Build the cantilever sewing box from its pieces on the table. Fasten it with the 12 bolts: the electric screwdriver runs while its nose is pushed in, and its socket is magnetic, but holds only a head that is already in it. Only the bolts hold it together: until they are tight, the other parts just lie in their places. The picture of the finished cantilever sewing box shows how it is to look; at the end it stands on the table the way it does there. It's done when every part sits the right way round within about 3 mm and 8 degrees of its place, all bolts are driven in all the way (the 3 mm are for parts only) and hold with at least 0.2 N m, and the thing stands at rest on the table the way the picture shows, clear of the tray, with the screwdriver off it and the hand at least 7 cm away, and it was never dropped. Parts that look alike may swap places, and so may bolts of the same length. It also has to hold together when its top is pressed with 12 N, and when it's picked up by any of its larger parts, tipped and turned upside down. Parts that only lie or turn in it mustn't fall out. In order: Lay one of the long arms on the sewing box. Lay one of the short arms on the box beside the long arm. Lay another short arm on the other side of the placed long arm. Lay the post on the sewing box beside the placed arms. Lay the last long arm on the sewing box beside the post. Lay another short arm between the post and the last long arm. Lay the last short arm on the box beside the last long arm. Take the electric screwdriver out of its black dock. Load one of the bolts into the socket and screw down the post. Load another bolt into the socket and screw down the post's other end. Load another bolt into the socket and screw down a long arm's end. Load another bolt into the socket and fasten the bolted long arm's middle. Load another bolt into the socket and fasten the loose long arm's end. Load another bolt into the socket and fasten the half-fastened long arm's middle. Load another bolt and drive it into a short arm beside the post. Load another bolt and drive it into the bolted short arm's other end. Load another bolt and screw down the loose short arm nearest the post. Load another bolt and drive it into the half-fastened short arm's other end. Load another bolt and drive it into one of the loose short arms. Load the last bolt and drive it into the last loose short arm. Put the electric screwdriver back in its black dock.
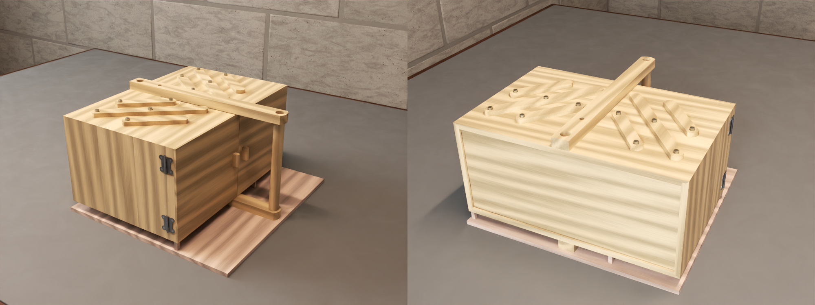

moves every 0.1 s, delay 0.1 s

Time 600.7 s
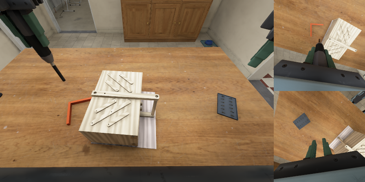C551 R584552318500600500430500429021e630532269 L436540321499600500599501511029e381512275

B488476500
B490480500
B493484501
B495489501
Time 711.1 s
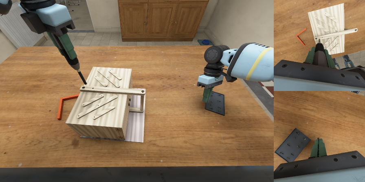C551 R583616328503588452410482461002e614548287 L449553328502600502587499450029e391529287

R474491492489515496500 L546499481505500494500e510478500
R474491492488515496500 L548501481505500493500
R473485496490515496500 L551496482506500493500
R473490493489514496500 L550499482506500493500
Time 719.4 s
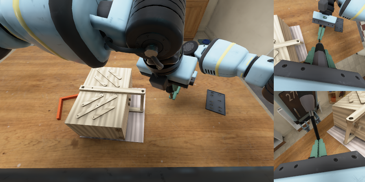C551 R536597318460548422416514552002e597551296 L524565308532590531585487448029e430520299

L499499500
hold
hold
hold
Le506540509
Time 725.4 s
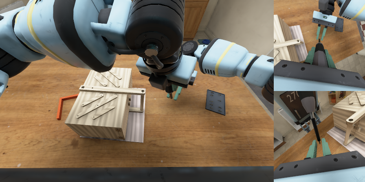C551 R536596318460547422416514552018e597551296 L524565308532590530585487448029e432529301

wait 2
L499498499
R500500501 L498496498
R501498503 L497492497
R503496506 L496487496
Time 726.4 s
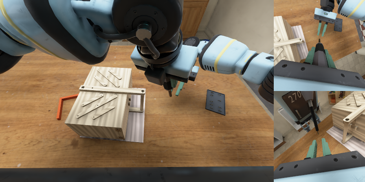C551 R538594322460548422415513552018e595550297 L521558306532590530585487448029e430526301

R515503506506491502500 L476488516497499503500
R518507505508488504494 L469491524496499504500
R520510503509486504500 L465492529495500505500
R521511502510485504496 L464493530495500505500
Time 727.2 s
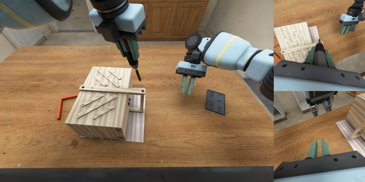C551 R554600326482564425402494519014e594549298 L494550326520596519586492450029e414525297

R520509504511485504500 L463493530496500505500
R520509503511485504500 L462494530495500505500e493492496
R519509503510485505500 L462494530495500505500e495486495
R519510503510486505500 L463493530496499505500e498481494
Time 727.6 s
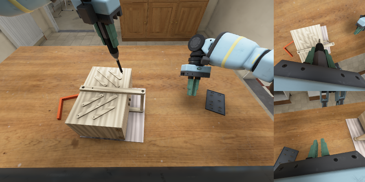C551 R563605328493574433401486495011e599548296 L477549340512599511586495450029e411524296

R519511503510486504500 L464495530496499506500
R520510502510485504503 L464495531496500506500e509486499
R519508503511485504500 L466496529496500505500
R519509504511486504495 L468497525497500504500
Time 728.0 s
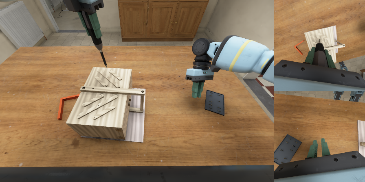C551 R571610329501583444406482472014e605547293 L461548353504600504587498451029e412519295

R519510504510486505500 L476504519498500504500
R519510504510485505500 L485510513499500503500
R520510505510485504500 L493513507
R519509505510486504500 L498510502
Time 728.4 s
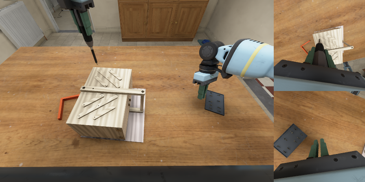C551 R579614331505591458416482449009e612547289 L452551361500600501587501451029e416518296

R518509505510486505500 L500506500
R519510505511485505500 L500502499
R520510505511485504500
R519509504510486504500
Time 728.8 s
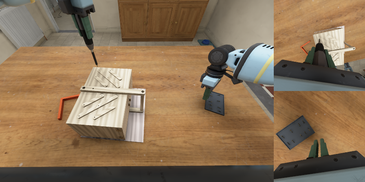C551 R588619334506596474431486429009e620547283 L452553361500600501587501451029e415520297

R519509504510486505500
R519509504510486505500
R518510504510486504500
R515512503509487503500
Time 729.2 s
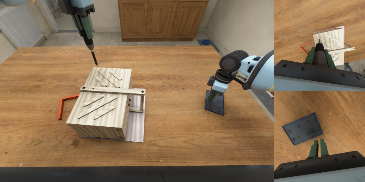C551 R596623335503599490448493415009e627548275 L452553361500600501587501451029e415520297

R511514502507491503500
R507516502505495502500
R503515501502497501500
R501512500
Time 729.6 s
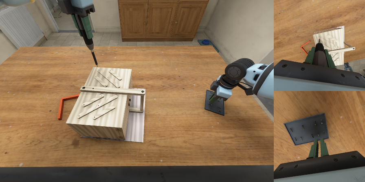C551 R600629336500600499459499409009e631550270 L452553361500600501587501451029e415520297

R500508500
hold
hold
hold
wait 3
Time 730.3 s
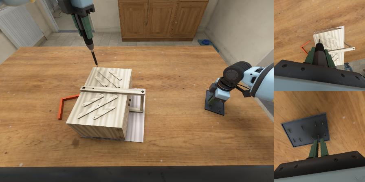C551 R600632336500600499460499409009e631552270 L452553361500600501587501451029e415520297

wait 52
R500501500 L500502500
R501504500 L500508500
R501507499501499500500 L500512500
R501508499 L500511500
R502507499 L500506500
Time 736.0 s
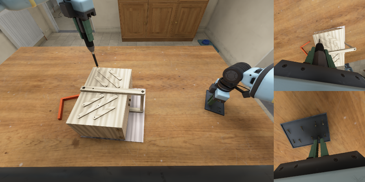C551 R600633336500600500460500408009e631553270 L452557361500600501587501451029e414522297

L500502500
hold
hold
hold
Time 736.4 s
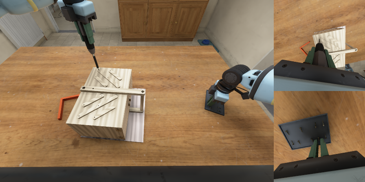C551 R601635336500600500460500408009e631553270 L452559361500600501587501451029e413523297

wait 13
R500501500
hold
R499502500
R499503500
R500503500
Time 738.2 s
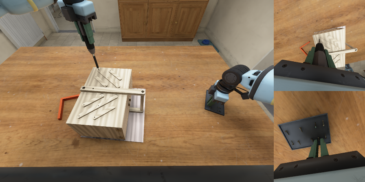C551 R601636336500600500460500408009e630554270 L452559361500600501587501451029e414523297

R501503500
R500503499
R500503499
R500502500
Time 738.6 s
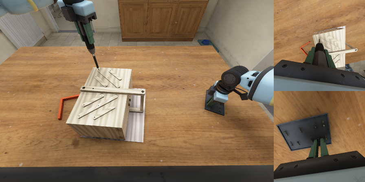C551 R601637336500600500460500408009e630554270 L452559361500600501587501451029e413523297

R500502500
R500500500
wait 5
R500500500500500500491
hold
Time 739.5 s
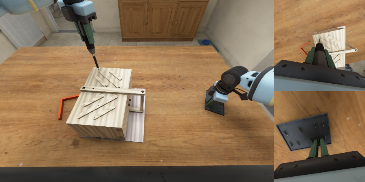C551 R601637336500600500460500408009e630554270 L452559361500600501587501451029e413523297

hold
hold
hold
R500499500
R500497499
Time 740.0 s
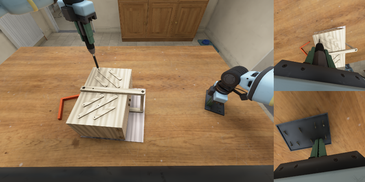C551 R601637336500600500460500408002e630554270 L452559361500600501587501451029e413523297

R500494499
R500492500
R500493500
hold
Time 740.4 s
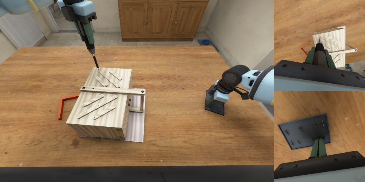C551 R600635336500600500460500408002e631553270 L452559361500600501587501451029e414523297

hold
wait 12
L500500500
L500501500
L501503500
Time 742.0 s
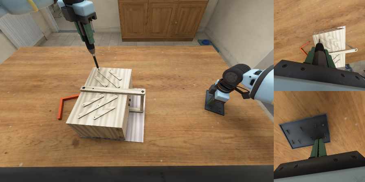C551 R600634336500600500460500408002e631553270 L452559361500600501587501451029e413523297

L501505500
L500505500
L499504500
L500503500
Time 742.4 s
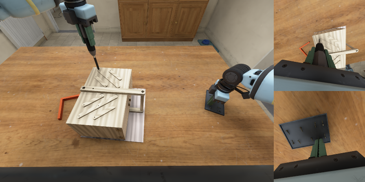C551 R600634336500600500460500408002e631553270 L452561361500600501587501451029e413524297

L500503500
L500503500
hold
hold
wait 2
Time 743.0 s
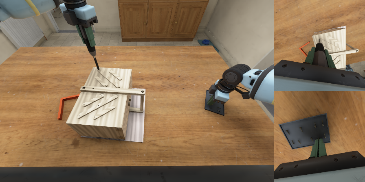C551 R600634336500600500460500408002e631553270 L452561361500600501587501451029e413524297

R500500501
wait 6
L500502500
hold
hold
Le500510502
hold
hold
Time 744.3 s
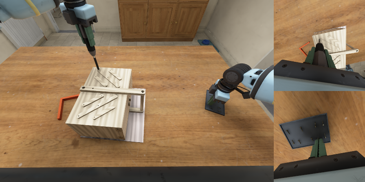C551 R600633336500600500460500408002e631552269 L452560360500600501587501451029e413524297

hold
hold
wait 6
L500503500
L500505500
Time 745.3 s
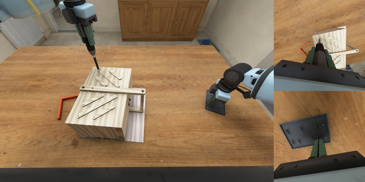C551 R600633336500600500460500408002e631553269 L452560360500600501587501451029e413525297

L500506500
hold
L500505501
L500506501
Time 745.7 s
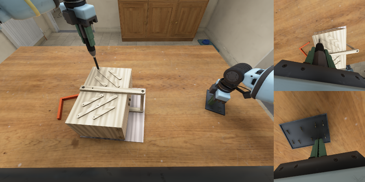C551 R600633336500600500460500408002e631553269 L452561360500600502587501451029e413525297

hold
L500506500
L500507500
hold
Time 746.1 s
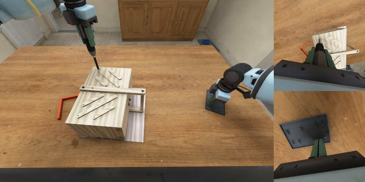C551 R600633336500600500460500408002e631553269 L452561360499600502587501451029e413526297

hold
L499507501
hold
hold
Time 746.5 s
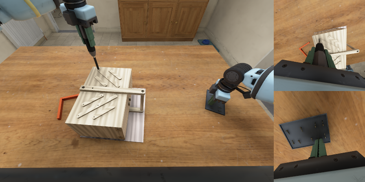C551 R600633336500600500460500408002e631553270 L452561360499600502587501451029e413526297

hold
L500507501
hold
hold
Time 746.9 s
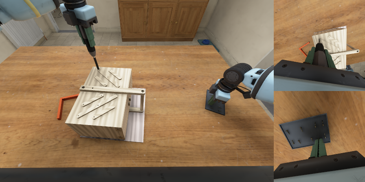C551 R600633336500600500460500408002e631553270 L452561360500600502587501451029e413526297

hold
L500507501
hold
hold
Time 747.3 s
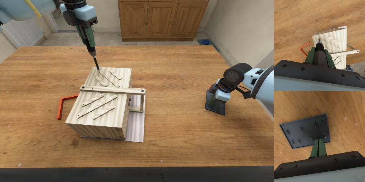C551 R600633336500600500460500408002e631553270 L452561361500600501587501451029e413526297

L500507501
hold
hold
L500507500
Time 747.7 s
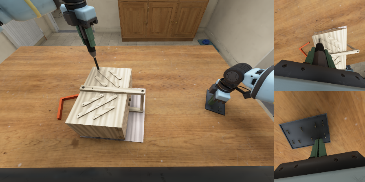C551 R600633336500600500460500408002e631553270 L452562361499600501587501451029e413526297

hold
L499507501
hold
hold
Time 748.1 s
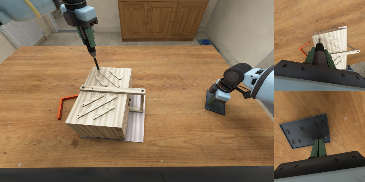C551 R600633336500600500460500408002e631553270 L452562360500600502587501451029e412526297

L500507501
hold
hold
L500507501
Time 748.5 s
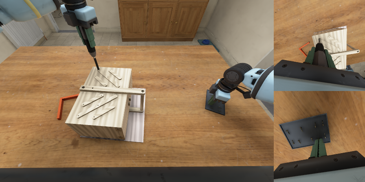C551 R600633336500600500460500408002e631553270 L452562361500600501587501451029e413526297

hold
hold
L500508501
hold
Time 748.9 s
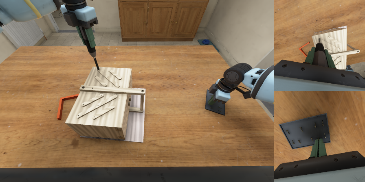C551 R600633336500600500460500408002e631553270 L452562361500600501587501451029e413526297

hold
L499507500
hold
hold
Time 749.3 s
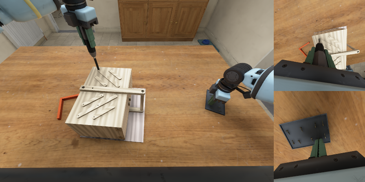C551 R600633336500600500460500408002e631553270 L452562361499600502587501451029e412526297

hold
L500507501e501516503
Re500500500
hold
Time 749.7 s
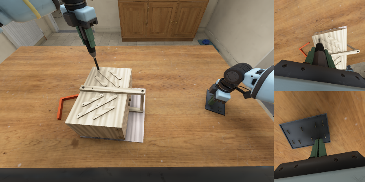C551 R600633336500600500460500408002e631553269 L452562360500600502587501451029e412528298

hold
hold
hold
hold
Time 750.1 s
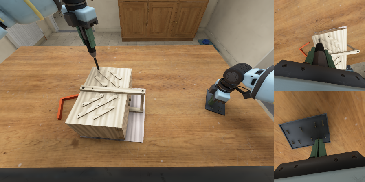C551 R600633336500600500460500408002e631553270 L452562361500600502587501451029e413529298

hold
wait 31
R500497500
R499492500
R497488500498502500500
